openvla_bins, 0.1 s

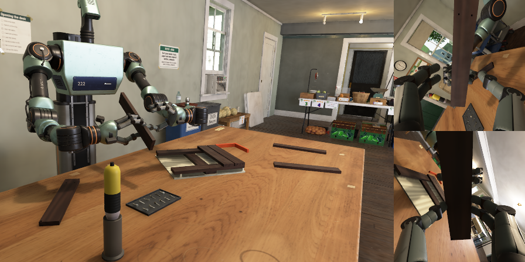R -207 -9 995, 78 -13 61, 32 -75 -58, 41, tips 0 -31 145, 12 28 146, -12 28 146. L -177 -50 1061, -81 8 -58, -34 74 57, 71, tips 0 45 145, 12 -44 147, -12 -44 146. Base. Camera 1168, 5 -98 -21

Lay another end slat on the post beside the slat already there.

128 128 128 128 128 128 54 128 128 128 128 128 128 128 128 128 128 128 128 128 128 128 144 128 128 128 128 128 128 128 128 128 115 129 124
